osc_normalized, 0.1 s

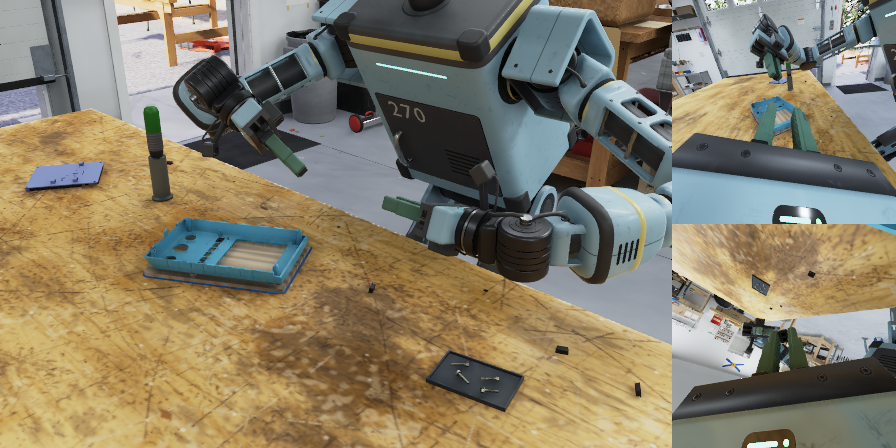R 491 27 212, -18 81 -56, -62 -54 -57, 12. L 459 215 192, 5 -100 0, -94 -5 -34, 22. Base. Camera 1158 792 597, -63 -64 -44, -71 71 -1

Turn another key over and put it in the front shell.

[0.027, -0.120, -0.080, -0.117, -0.115, 0.167, 1.00, -0.052, 0.125, -0.075, 0.218, 0.109, 0.028, 0.60, 0.000, 0.000, 0.000]
